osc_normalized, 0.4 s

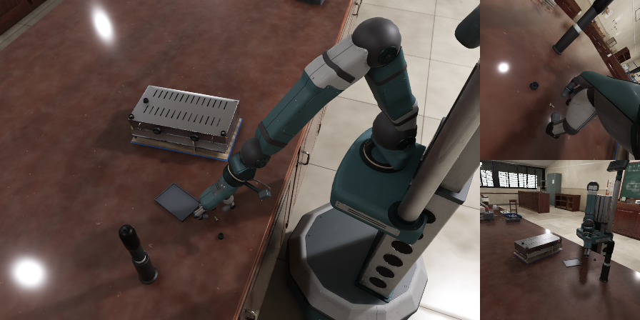R 379 412 15, 6 -1 -100, 57 82 3, 25, tips 16 19 107, 16 74 108, 6 43 74. Base. Camera 13 847 944, 34 -53 -78, -84 -53 -1

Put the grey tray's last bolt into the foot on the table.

[-0.007, -0.018, 0.046, 0.133, 0.166, -0.302, 0.12, 0.000, -0.057, 0.073, -0.002, 0.062, 0.072, 0.000, 0.000, 0.000, 0.000, 0.000, 0.000]
